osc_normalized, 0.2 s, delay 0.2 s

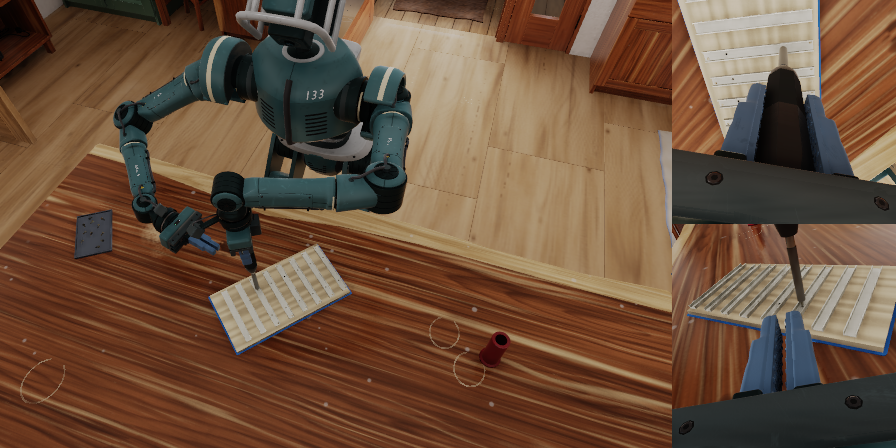R 435 -108 84, 17 97 -18, 98 -17 1, 5. L 476 18 179, 0 0 -100, -86 -50 0, 28. Base. Camera 978 407 1072, -57 -20 -80, -32 95 -1

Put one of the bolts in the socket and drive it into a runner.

[0.000, 0.000, 0.000, 0.000, 0.000, 0.000, 0.86, 0.001, 0.000, -0.014, 0.000, 0.000, 0.000, 1.00, 0.000, 0.000, 0.000]
